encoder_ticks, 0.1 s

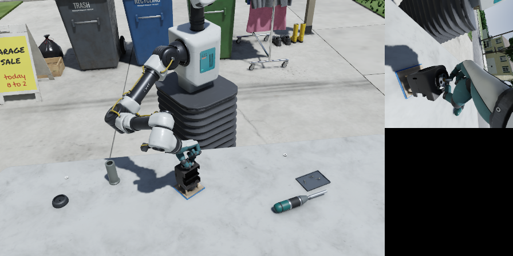R joints 18 59 109 107 -99 -104, 407 -323 897, 34 24 -91, -57 82 0, 4, tips 17 33 106, 18 59 108, 6 45 65, -10 42 58, -21 41 53. Torso joints 288. Base. Camera 1217 -833 1750, -69 44 -58, 57 82 -6
2257,2717,3285,3267,923,869,4,17,33,106,18,59,108,6,45,65,-10,42,58,-21,41,53,288,0,0,2048

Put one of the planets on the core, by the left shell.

2253,2724,3285,3272,927,865,0,17,35,105,19,56,106,6,44,66,-10,41,58,-21,41,53,288,0,0,2048
